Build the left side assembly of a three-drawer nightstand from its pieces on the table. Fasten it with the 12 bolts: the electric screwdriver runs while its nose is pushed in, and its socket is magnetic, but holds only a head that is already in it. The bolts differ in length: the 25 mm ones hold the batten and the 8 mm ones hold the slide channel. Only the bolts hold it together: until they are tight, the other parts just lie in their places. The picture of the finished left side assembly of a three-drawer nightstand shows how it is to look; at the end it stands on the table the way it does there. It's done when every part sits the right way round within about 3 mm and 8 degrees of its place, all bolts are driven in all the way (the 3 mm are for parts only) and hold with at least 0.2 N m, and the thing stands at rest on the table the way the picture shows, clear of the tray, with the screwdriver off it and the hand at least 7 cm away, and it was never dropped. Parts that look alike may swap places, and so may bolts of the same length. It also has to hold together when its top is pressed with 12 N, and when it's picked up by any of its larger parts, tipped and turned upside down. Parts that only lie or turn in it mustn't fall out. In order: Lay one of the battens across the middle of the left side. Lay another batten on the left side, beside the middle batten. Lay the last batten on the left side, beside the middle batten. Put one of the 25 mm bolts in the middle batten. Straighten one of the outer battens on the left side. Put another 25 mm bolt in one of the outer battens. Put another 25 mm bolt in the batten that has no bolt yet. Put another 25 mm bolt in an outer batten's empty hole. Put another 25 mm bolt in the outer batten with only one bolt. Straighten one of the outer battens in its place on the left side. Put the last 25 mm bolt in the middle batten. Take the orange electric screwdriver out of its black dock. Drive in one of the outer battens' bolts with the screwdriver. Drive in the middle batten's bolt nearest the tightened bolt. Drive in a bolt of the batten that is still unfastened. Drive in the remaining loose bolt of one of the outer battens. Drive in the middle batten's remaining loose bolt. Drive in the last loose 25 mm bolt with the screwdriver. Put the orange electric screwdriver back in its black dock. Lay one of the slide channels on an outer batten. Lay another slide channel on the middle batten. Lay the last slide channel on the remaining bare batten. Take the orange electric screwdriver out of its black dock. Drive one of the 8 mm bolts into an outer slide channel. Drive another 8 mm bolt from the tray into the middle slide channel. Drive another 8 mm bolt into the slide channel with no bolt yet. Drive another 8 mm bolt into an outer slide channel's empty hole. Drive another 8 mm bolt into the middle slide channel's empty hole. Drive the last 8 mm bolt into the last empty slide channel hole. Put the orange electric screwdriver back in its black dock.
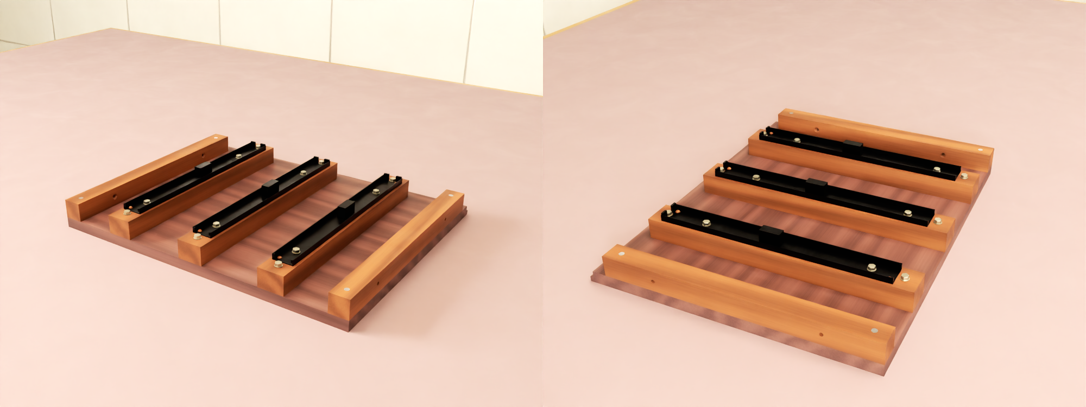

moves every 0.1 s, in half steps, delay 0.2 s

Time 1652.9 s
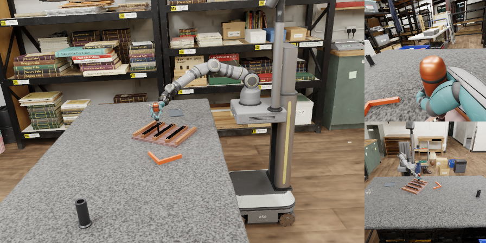C522 R453650655514558420401506488000t513534602i518540603m504538602e539599730

hold
hold
hold
hold
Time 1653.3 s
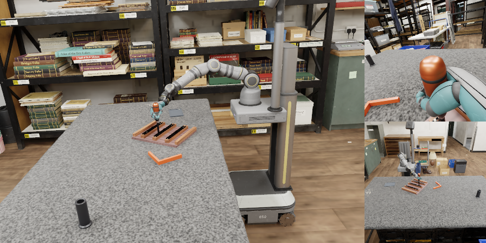C522 R453650655514558420401506488000t513534602i518540603m504538602e539599730

Rm500496497
hold
Rm501497498
R500496502m501498499
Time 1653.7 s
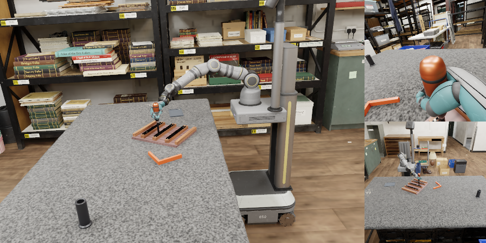C522 R453650655514558420401506488000t513534602i518540603m503538602e539599730

R500492504m501497499
R500486502m500496498
R500476504
R502464504
